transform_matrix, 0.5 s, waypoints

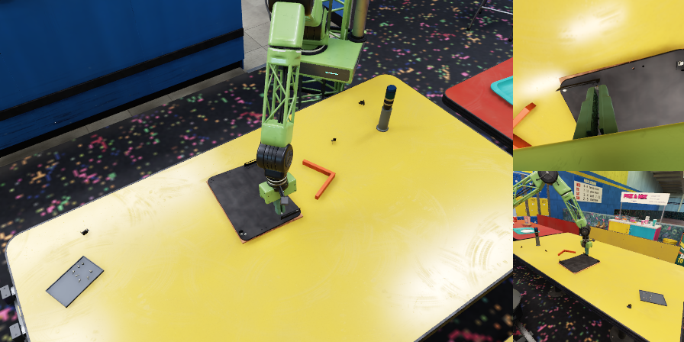R 908 139 795, 10 11 -99, 74 -67 0, 5. Base. Camera 1764 396 1971, -63 -25 -73, -33 94 -3
matrix: 0.665 0.740 0.097 0.908 0.732 -0.672 0.111 0.139 0.147 -0.003 -0.989 0.795; gripper: 0.005
base: 0.000 0.000 0.000

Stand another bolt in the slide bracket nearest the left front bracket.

matrix: 0.666 0.740 0.097 0.908 0.732 -0.672 0.111 0.140 0.147 -0.003 -0.989 0.783; gripper: 0.000
